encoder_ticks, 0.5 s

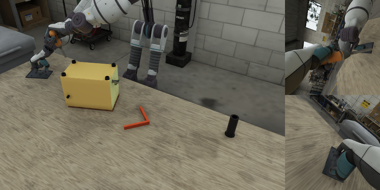R joints 42 34 -33 93 4 -100 93, 703 -372 27, 0 0 -100, 35 -94 0, 0, tips 24 49 133, 28 65 135, 9 56 78. L joints 118 22 -125 89 56 11 3, 794 -149 300, 56 -39 -73, 20 92 -34, 0, tips 83 -119 98, 31 -42 94, 8 -42 79. Torso joints 524. Base. Camera 1609 871 856, -71 -39 -58, -48 88 0
2527,2435,1672,3102,2095,905,3101,0,24,49,133,28,65,135,9,56,78,3394,2299,625,3065,2682,2171,2088,0,83,-119,98,31,-42,94,8,-42,79,524,0,0,2048

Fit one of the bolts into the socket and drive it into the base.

2545,2453,1681,3122,2167,900,3000,0,25,54,131,29,62,133,9,56,79,3417,2272,585,3050,2688,2207,2142,0,84,-118,99,31,-43,86,8,-47,72,524,0,0,2048
